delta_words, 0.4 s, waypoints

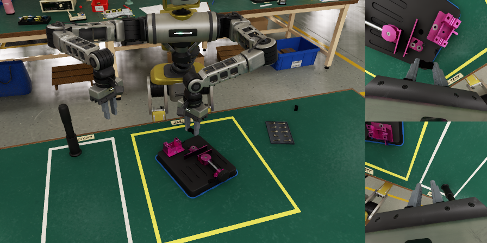R -255 638 905, 0 100 0, -59 0 -81, 23. L 35 748 951, 0 100 0, -73 0 68, 33. Base. Camera 841, 0 60 80, 100 0 0

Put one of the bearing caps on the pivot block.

R right 0 tipaway 0 L left 53 up 4 near 24 cw 13 close 10 B500500500
